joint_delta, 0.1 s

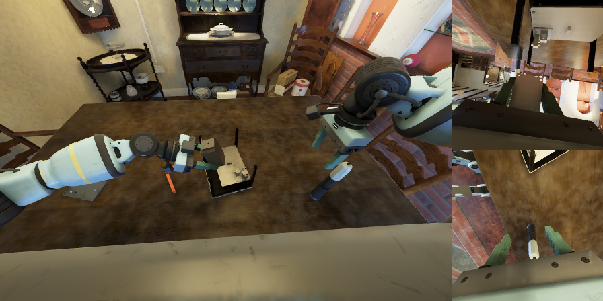R joints 103 64 -77 121 -87 99 -33, 396 -302 293, 0 0 -100, 100 -1 0, 71. L joints 82 44 -83 106 121 -32 -62, 445 15 230, 2 -91 -41, 100 -2 7, 50. Torso joints 477. Base. Camera 142 -5 633, 64 -4 -77, -6 -100 0

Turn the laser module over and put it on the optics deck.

R500500500501500500501500 L486488511502521509516490 B500500500
